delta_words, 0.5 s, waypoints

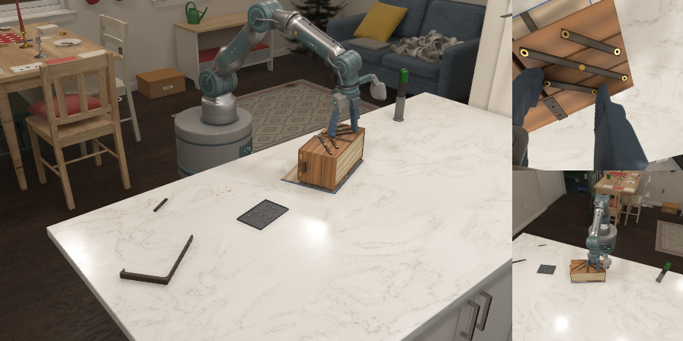R 340 763 1748, 16 98 6, 92 -18 35, 78. Base. Camera 1674, -1 47 88, 100 1 0

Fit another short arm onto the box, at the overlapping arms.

R down 2 tipleft 1 open 12 B501499500
